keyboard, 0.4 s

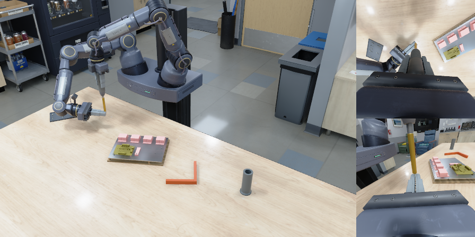R -403 909 1457, 99 13 -4, -4 1 -100, 2. L -393 736 1456, -2 100 0, 68 2 -73, 31. Base. Camera 1007, -1 54 84, 100 2 0

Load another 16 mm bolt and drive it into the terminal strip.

R> x1 L> f7 x31
